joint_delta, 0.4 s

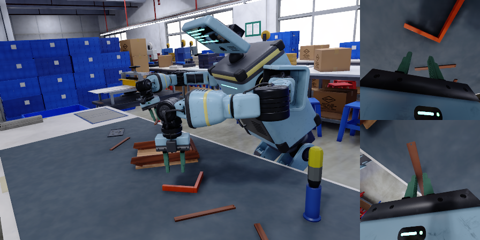R joints 117 59 -86 97 -79 99 -34, 481 -344 115, -24 9 -97, 92 -30 -26, 15. L joints 126 55 -98 94 93 -86 -73, 545 340 113, 0 1 -100, -93 37 0, 41. Torso joints 354. Base. Camera 724 1153 513, -24 -93 -27, -96 27 -8

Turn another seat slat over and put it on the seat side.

R500500500499500501499493 L500500500500500500501500 B500500585
